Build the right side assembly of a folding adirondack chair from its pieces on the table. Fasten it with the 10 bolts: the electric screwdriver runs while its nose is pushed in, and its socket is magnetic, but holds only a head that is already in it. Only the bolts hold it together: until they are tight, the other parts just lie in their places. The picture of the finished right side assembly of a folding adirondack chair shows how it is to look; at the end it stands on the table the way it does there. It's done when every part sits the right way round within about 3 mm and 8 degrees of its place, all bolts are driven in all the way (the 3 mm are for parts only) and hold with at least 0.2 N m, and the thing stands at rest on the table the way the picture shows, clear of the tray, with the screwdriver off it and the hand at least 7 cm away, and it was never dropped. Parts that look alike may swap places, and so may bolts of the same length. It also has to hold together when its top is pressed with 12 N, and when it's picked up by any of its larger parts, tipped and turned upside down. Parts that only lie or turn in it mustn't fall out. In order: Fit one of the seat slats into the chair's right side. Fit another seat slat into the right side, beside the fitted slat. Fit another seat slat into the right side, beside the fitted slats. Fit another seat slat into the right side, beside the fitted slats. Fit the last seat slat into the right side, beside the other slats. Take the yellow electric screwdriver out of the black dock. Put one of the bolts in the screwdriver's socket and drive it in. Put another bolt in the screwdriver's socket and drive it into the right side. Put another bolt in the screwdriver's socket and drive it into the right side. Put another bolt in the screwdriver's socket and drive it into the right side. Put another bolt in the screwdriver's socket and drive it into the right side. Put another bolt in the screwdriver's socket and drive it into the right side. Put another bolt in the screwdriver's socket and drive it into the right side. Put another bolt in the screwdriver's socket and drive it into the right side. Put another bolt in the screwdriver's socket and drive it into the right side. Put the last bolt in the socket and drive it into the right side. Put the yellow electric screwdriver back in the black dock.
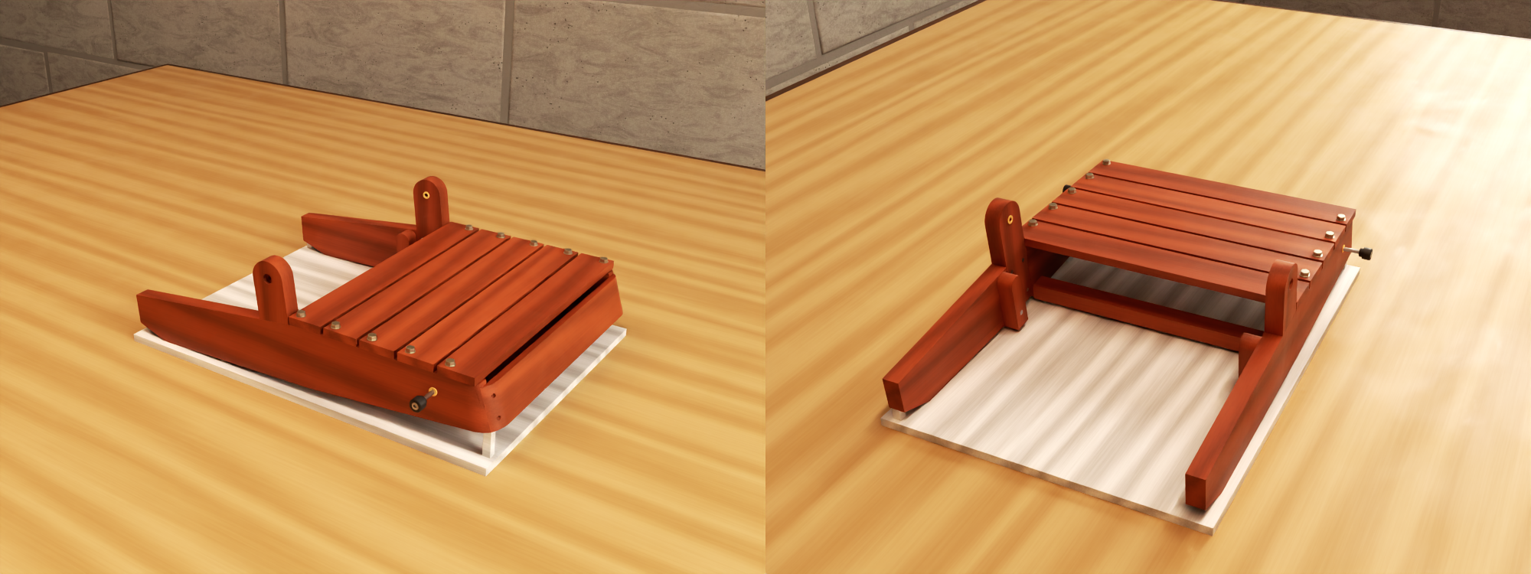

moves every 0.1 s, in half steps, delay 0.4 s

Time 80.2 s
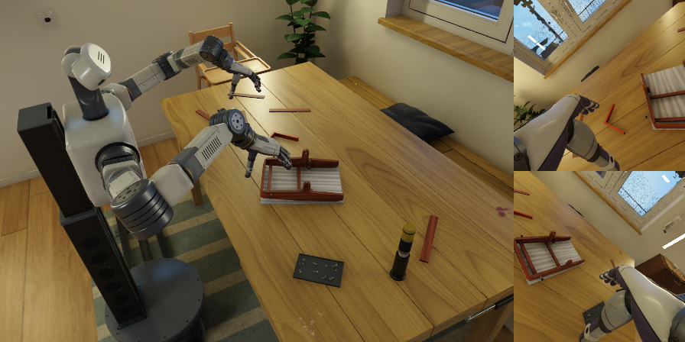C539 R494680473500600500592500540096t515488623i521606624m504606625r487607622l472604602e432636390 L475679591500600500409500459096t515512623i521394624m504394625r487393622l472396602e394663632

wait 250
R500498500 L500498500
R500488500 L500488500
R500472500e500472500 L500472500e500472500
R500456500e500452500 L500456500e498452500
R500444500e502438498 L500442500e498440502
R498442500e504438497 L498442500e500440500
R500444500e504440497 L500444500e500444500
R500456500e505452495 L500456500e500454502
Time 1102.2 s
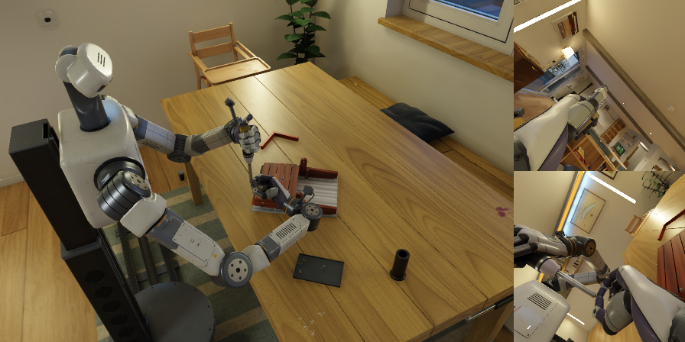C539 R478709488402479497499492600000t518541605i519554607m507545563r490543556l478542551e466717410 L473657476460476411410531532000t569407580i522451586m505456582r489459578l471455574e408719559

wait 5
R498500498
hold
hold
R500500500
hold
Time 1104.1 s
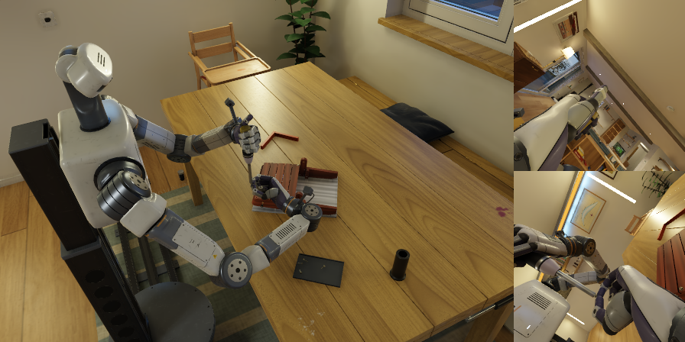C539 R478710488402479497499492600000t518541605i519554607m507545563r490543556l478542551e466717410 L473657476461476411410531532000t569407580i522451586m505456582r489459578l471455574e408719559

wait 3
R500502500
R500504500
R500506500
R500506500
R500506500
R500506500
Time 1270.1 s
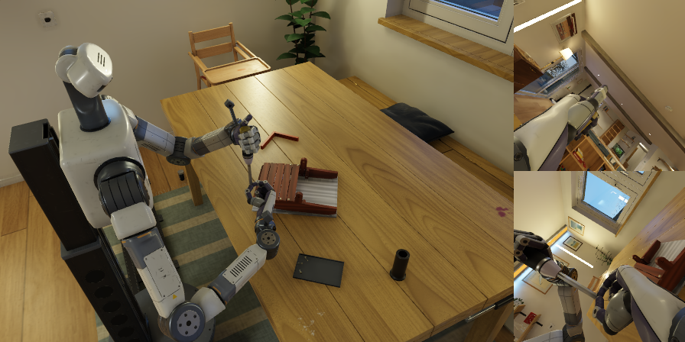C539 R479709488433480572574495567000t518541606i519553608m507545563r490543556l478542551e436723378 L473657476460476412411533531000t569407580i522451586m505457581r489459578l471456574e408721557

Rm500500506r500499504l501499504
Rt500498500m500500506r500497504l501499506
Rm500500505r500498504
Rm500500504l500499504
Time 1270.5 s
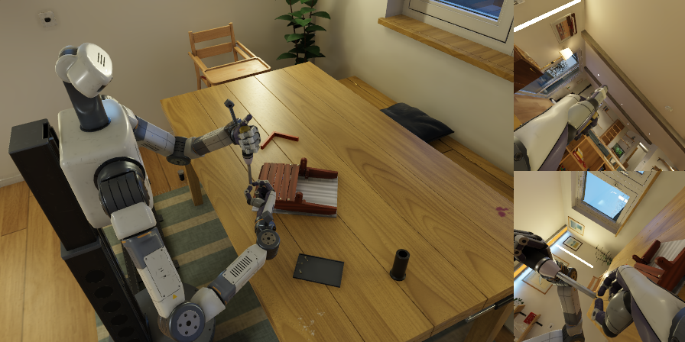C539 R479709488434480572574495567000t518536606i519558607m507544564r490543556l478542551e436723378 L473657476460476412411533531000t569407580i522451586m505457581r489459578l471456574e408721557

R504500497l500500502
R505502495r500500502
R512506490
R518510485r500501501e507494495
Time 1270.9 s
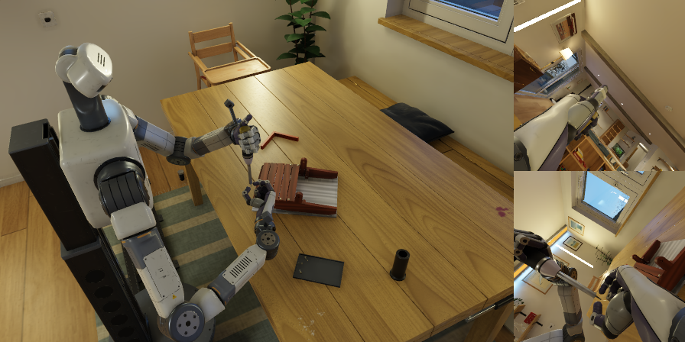C539 R479709488434480572574495567007t518531607i518562607m507544572r490540562l479540557e436723378 L473657476460476412411533531000t569407580i522451586m505457581r489459578l471456574e408720557

R523512482496500499500r500501501
R524514486491502495500
R524516498484504491500 L503500506
R522516512480504487500 L507504515502498500500
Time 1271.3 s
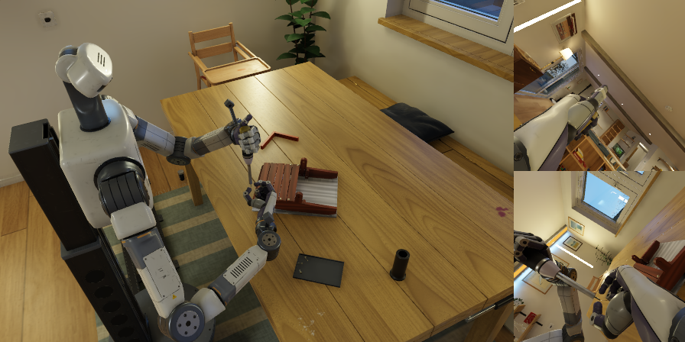C539 R480710487434480572574495567007t518531606i518562608m507544574r490539565l478539559e436723378 L473657476460476412411533531000t569407580i522451586m505457581r489459578l471456574e408721557

R521514527473506484500 L516512534502496500500
R519516537468506481500 L525518555502494500500
R516514544464508480500 L535524575500492498500e485498521
R516514546464508480500 L542532590502490498500
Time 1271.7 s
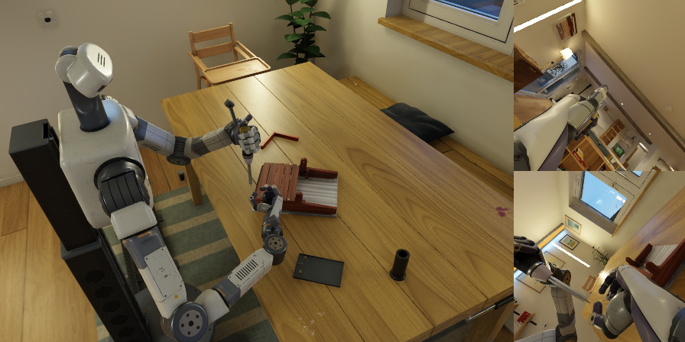C539 R484713485434486574575496566007t518531606i518562608m507544574r490540566l478540559e439720376 L473657476460476412411533531000t569407580i522451586m505457581r489459578l471456574e408721557

R516514544464508480500 L545536598502490500500
R519516541464508478500 L546536602502490500500
R519516539464508478500 L545534600500490500500
R517516542464508480500 L543532598502490498500
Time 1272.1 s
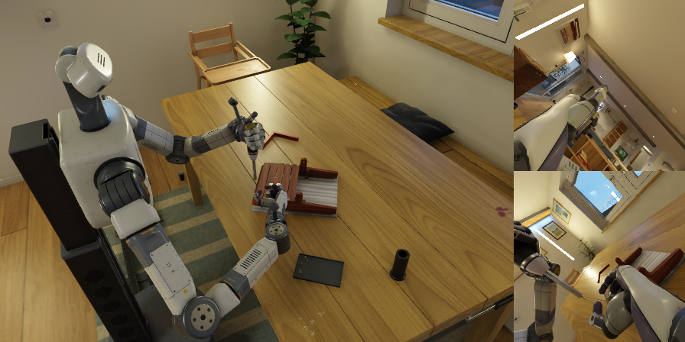C539 R488717491437510577577501564007t518531606i518562608m507544574r490540566l478540559e449714375 L478661485464476410410533528000t569407580i522451586m505457581r489459578l471456574e406721560

R515516542464508480500 L543532598502490498500
R516514544464508480500 L543532600502488498500
R516516544464508480500 L545532600500488500500
R518518544464508480500 L545532598502488500500e522470521
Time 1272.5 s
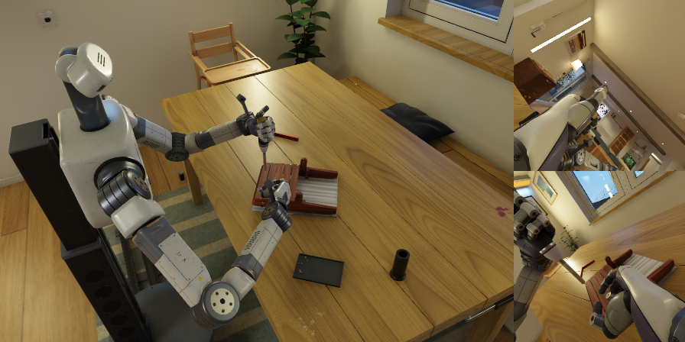C539 R492721500444537574581504559007t518531607i518562608m507544574r490540566l478540559e462704376 L487668505470476407408532521000t569407580i522451586m505457581r489459578l471456574e404720564

R518520544466508477500 L541532588502490500500
R516518546464508478500 L536534579502492500500
R514516546464508478500 L526538558502494500500
R514516546464508480500 L519536541m500500495
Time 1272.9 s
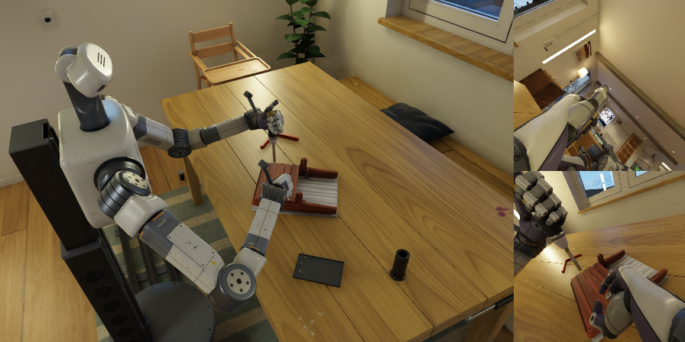C539 R495725508454561565584507554007t518531607i518562608m507544574r490540566l478540559e471699385 L496675525477476406407533514000t569407580i522451586m505457581r489459578l471456574e406716566

R514518544466508479500 L510532523502496500500
R512516545466506479500 L506526509
R512518545464506478500 L500520500
R514518546464506478500 L500512498
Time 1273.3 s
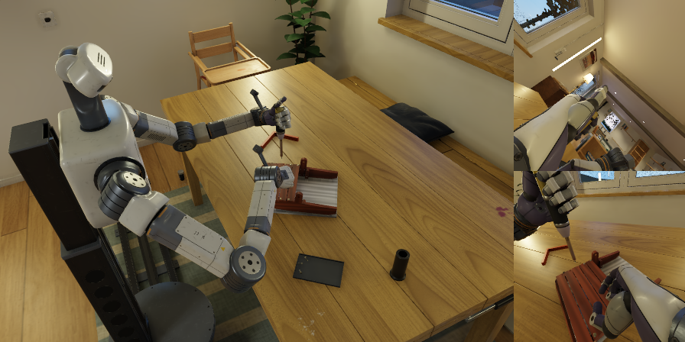C539 R499730517467580550588506548007t518531607i518562608m507544574r490540566l478540559e477700400 L504682541483477404406533509000t569407580i522451586m505457581r489459578l471456574e411711568

R514522546464508480500e510478598
R514522546466508479500 L500502498
R511522539471506483500 L498502498
R510522533477504486500
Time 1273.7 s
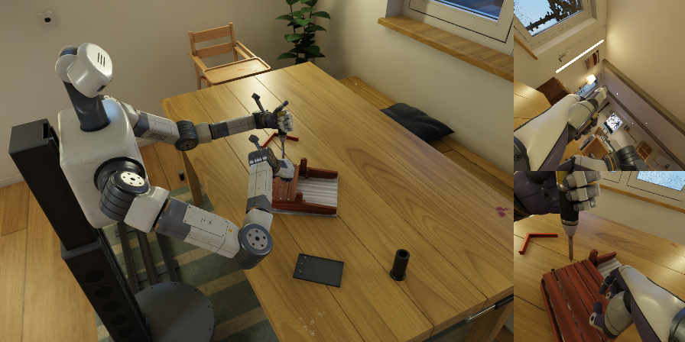C539 R503734525481594530591505542007t518531607i518562608m507544574r490540566l478540559e481699417 L505688544485477404406533507000t569407580i522451586m505457581r489459578l471456574e413710568

R508524521484504491500
R504526511491502493500
R501522504
R500512500
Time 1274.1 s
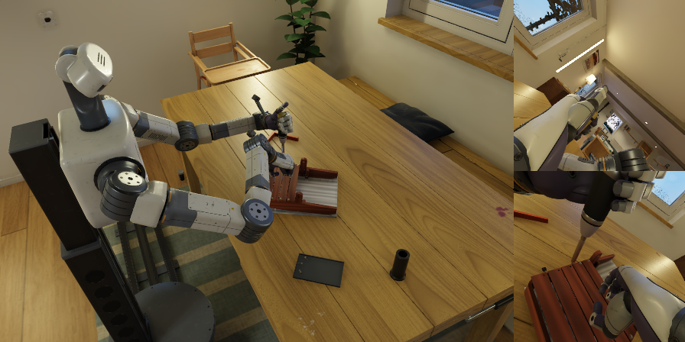C539 R506738533495600508593502537007t518531607i518562608m507544574r490540566l478540559e482695436 L505689544485477404406533507000t569407580i522451586m505457581r489459578l471456574e413710567

R500504500
hold
hold
hold
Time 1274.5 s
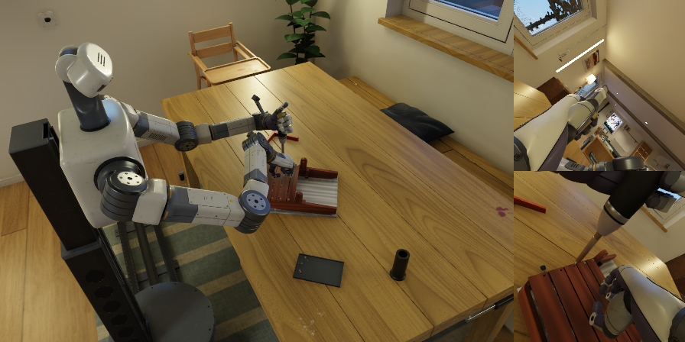C539 R507743536500600500594500535007t518531607i518562608m507544574r490540566l478540559e480695443 L505689544485477404406533507000t569407580i522451586m505457581r489459578l471456574e413710567

hold
hold
hold
hold
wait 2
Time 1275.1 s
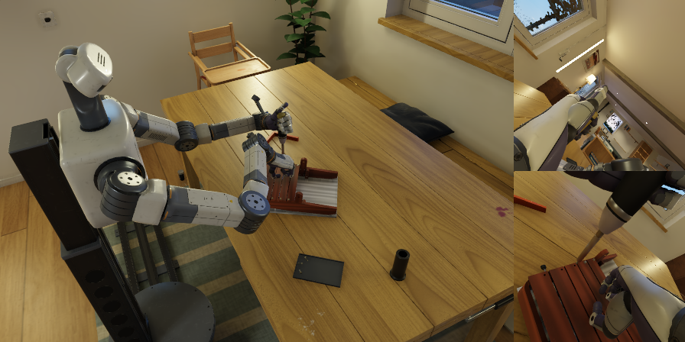C539 R507744536500600501593500535007t518531607i518562608m507544574r490540566l478540559e480695443 L505689544485477404406533507000t569407580i522451586m505457581r489459578l471456574e413710567

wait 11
L500500500
L500504500
L498506500
L498508500
L498508500
hold
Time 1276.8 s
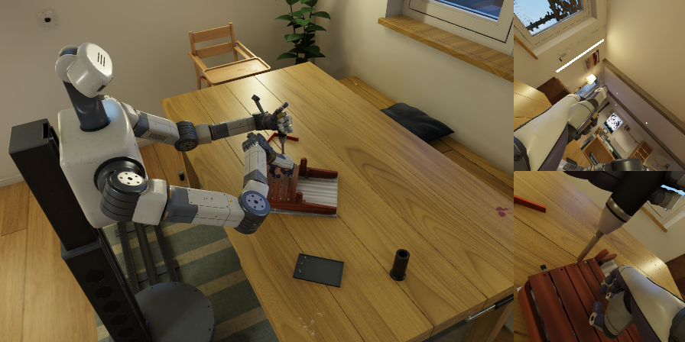C539 R507744536500600501594500535007t518531607i518562608m507544574r490540566l478540559e480695443 L505689544485477404406533507000t569407580i522451586m505457581r489459578l471456574e413710567

L500502498
hold
hold
hold
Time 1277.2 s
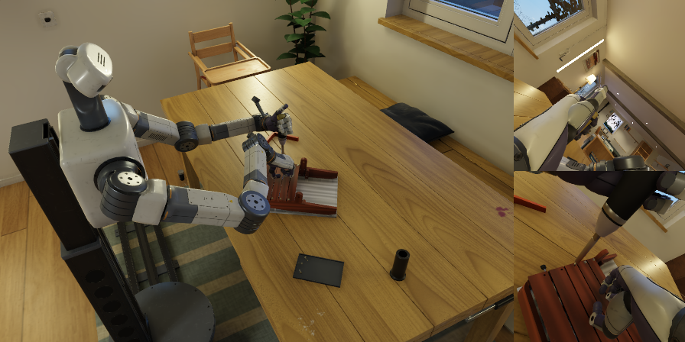C539 R507744536500600501594500535007t518531607i518562608m507544574r490540566l478540559e480695443 L505691544485477404406533507000t569407580i522451586m505457581r489459578l471456574e413710567

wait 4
L500502500
L502504500
L502504500
hold
hold
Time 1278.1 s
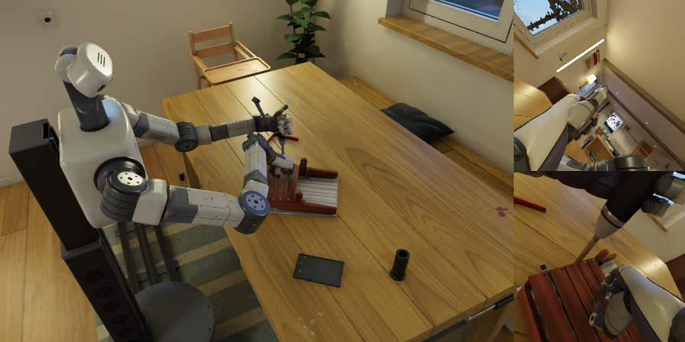C539 R507744536500600501594500535007t518531607i518562608m507544574r490540566l478540559e480695443 L505692544485477404406533507000t569407580i522451586m505457581r489459578l471456574e413710567

hold
hold
hold
hold
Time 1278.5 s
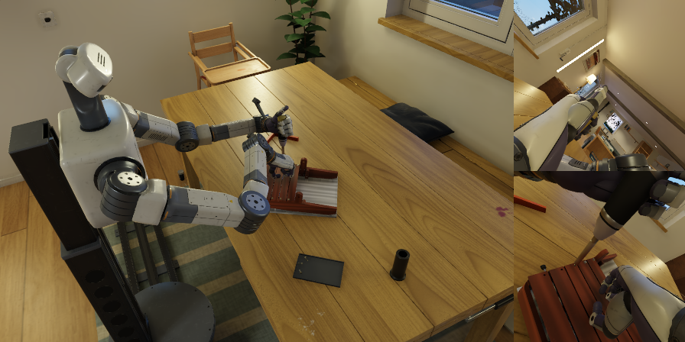C539 R507744536500600501594500535007t518531607i518562608m507544574r490540566l478540559e480695443 L505693544485477404406533507000t569407580i522451586m505457581r489459578l471456574e414710566

hold
L498500500
hold
L498502500
L500502498
L500504498
hold
L500500500
L500500500
L500502500
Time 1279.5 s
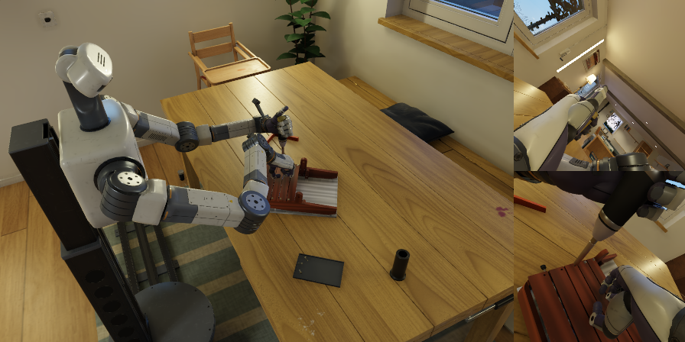C539 R507744536500600501594500535007t518531607i518562608m507544574r490540566l478540559e480695443 L505693544485477404406533507000t569407580i522451586m505457581r489459578l471456574e413710566

hold
L500504498
L500504498
L500506500
L500508500
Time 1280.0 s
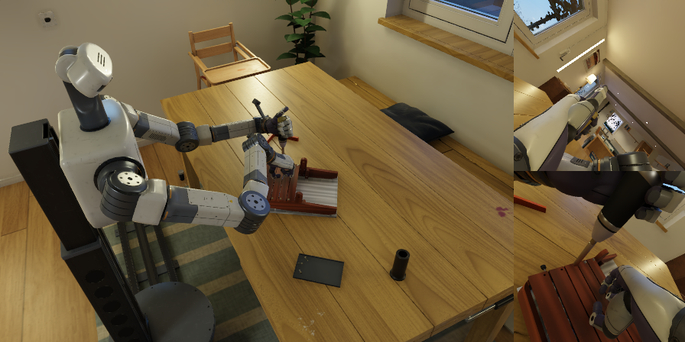C539 R507744536500600501594500535007t518531607i518562608m507544574r490540566l478540559e480695443 L505694544485477404406533507000t569407580i522451586m505457581r489459578l471456574e414710566

hold
L500508500
L500508502
hold
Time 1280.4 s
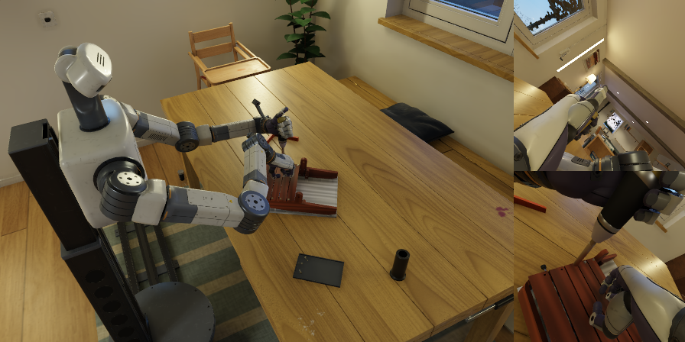C539 R507744536500600501594500535007t518531607i518562608m507544574r490540566l478540559e480695443 L505694544485478404406533507000t569407580i522451586m505457581r489459578l471456574e414710566

hold
hold
L502508502
hold
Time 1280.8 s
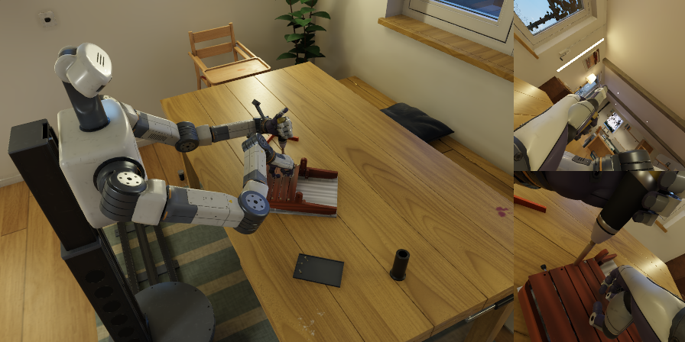C539 R507744536500600501594500535007t518531607i518562608m507544574r490540566l478540559e480695443 L505695544484478404406533508000t569407580i522451586m505457581r489459578l471456574e414710566

hold
hold
hold
hold
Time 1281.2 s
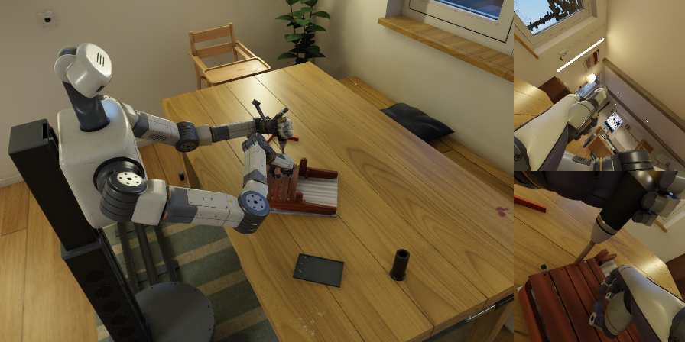C539 R507744536500600501594500535007t518531607i518562608m507544574r490540566l478540559e480695443 L505695544484478404406533507000t569407580i522451586m505457581r489459578l471456574e414710566

hold
hold
L500508502
hold
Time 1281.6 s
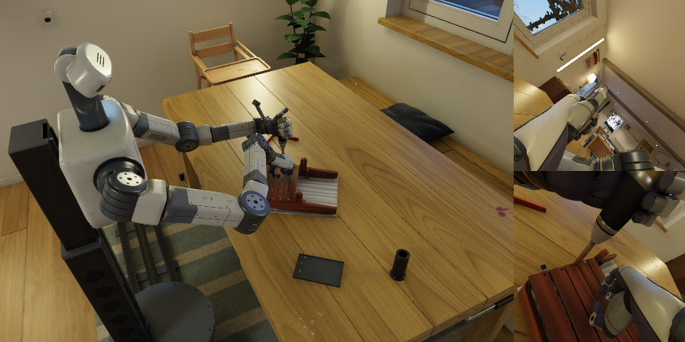C539 R507744536500600501594500535007t518531607i518562608m507544574r490540566l478540559e480695443 L505695544484478404406533508000t569407580i522451586m505457581r489459578l471456574e414710566

hold
hold
hold
hold
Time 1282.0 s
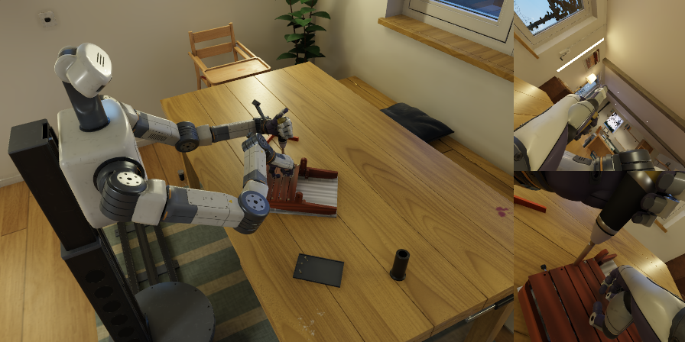C539 R507744536500600501594500535007t518531607i518562608m507544574r490540566l478540559e480695443 L505695544484478404406533507000t569407580i522451586m505457581r489459578l471456574e414710566

hold
hold
hold
hold
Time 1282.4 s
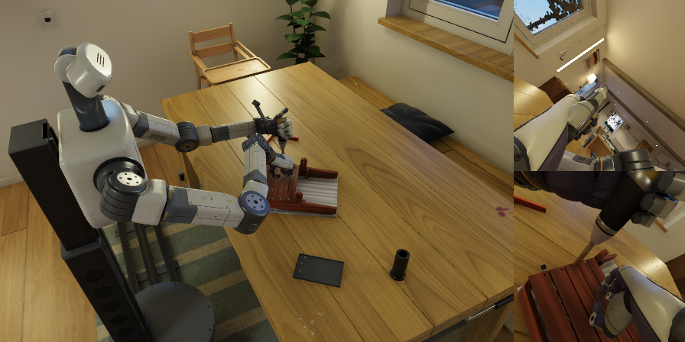C539 R507744536500600501594500535007t518531607i518562608m507544574r490540566l478540559e480695443 L505695544484478404406533508000t569407580i522451586m505457581r489459578l471456574e414710566

hold
hold
hold
hold
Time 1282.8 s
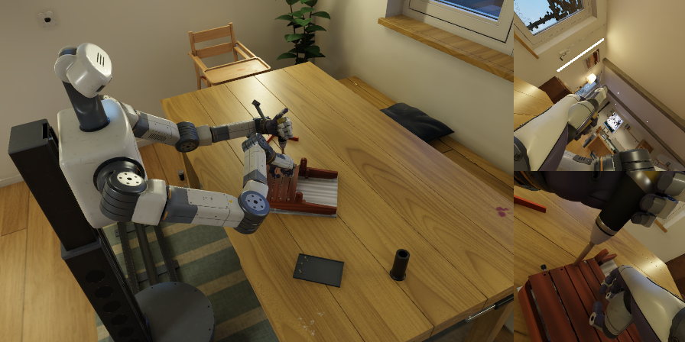C539 R507744536500600501594500535007t518531607i518562608m507544574r490540566l478540559e480695443 L505695544484478404406533507000t569407580i522451586m505457581r489459578l471456574e414710566

hold
hold
hold
hold
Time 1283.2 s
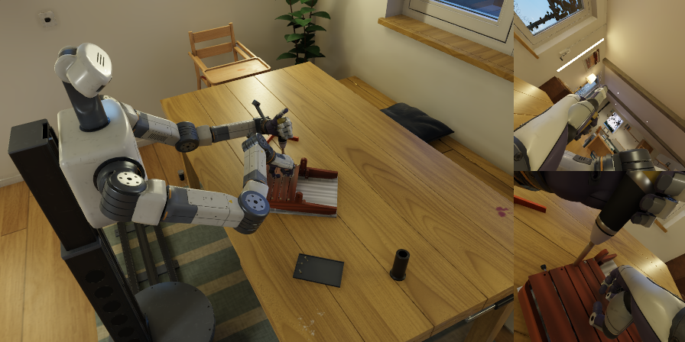C539 R507744536500600501594500535007t518531607i518562608m507544574r490540566l478540559e480695443 L505695544484478404406533507000t569407580i522451586m505457581r489459578l471456574e414710566

L500508502
hold
hold
hold
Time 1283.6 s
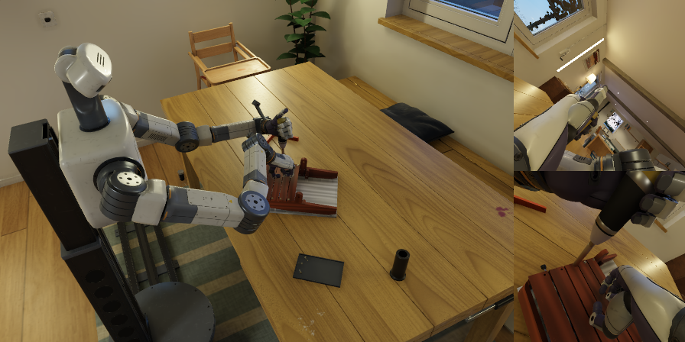C539 R507744536500600501594500535007t518531607i518562608m507544574r490540566l478540559e480695443 L505695544484478404406533507000t569407580i522451586m505457581r489459578l471456574e414710566

hold
hold
L502508502
hold
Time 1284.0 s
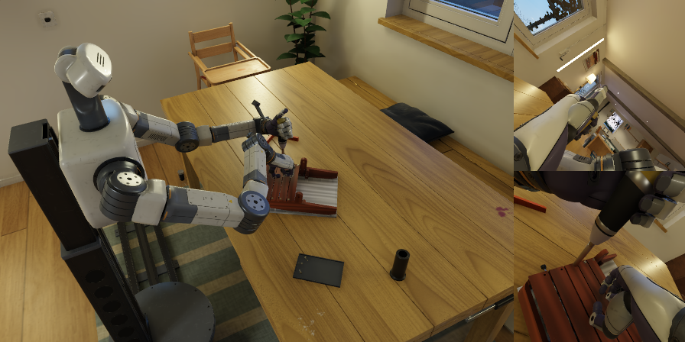C539 R507744536500600501594500535007t518531607i518562608m507544574r490540566l478540559e480695443 L505695544484478404406533508000t569407580i522451586m505457581r489459578l471456574e414710566

hold
L503508504
hold
hold
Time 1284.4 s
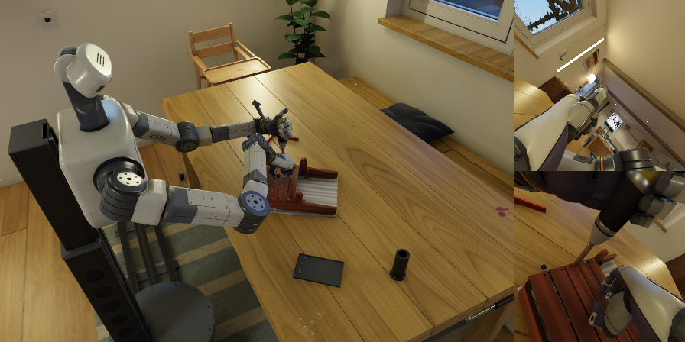C539 R507744536500600501594500535007t518531607i518562608m507544574r490540566l478540559e480695443 L505695544484478404406533508000t569407580i522451586m505457581r489459578l471456574e414710566

L502508502
hold
hold
L500508502
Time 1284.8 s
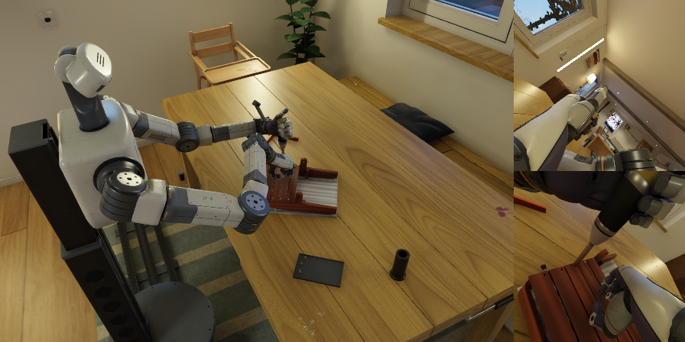C539 R507744536500600501594500535007t518531607i518562608m507544574r490540566l478540559e480695443 L505696544484478404406533507000t569407580i522451586m505457581r489459578l471456574e414710566

hold
hold
hold
hold
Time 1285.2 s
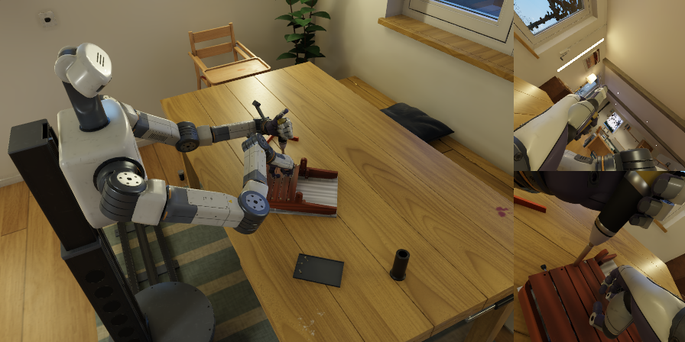C539 R507744536500600501594500535007t518531607i518562608m507544574r490540566l478540559e480695443 L505696544484478404406533507000t569407580i522451586m505457581r489459578l471456574e414710566

hold
L500508502
hold
hold
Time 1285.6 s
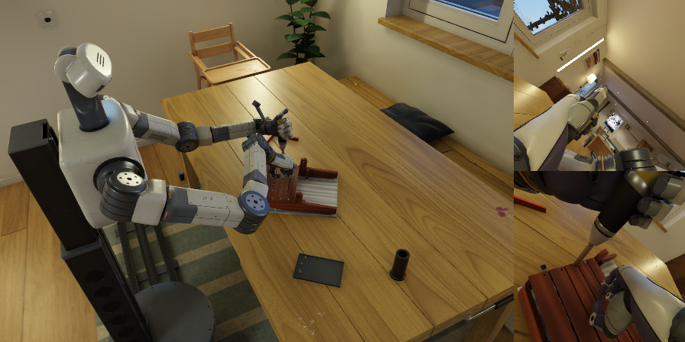C539 R507744536500600501594500535007t518531607i518562608m507544574r490540566l478540559e480695443 L505696544484478404406533507000t569407580i522451586m505457581r489459578l471456574e414710566

hold
hold
hold
hold
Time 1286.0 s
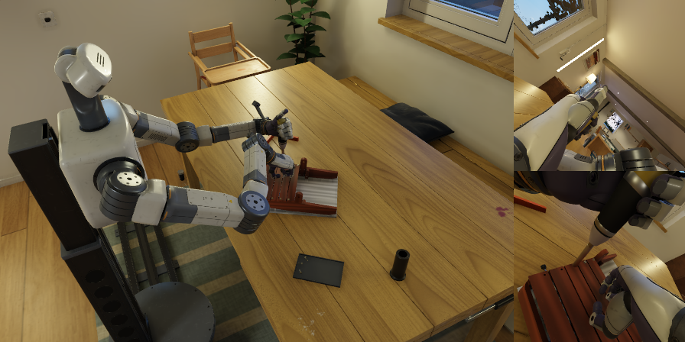C539 R507744536500600501594500535007t518531607i518562608m507544574r490540566l478540559e480695443 L505696544484478404406533508000t569407580i522451586m505457581r489459578l471456574e414710566

hold
hold
hold
hold
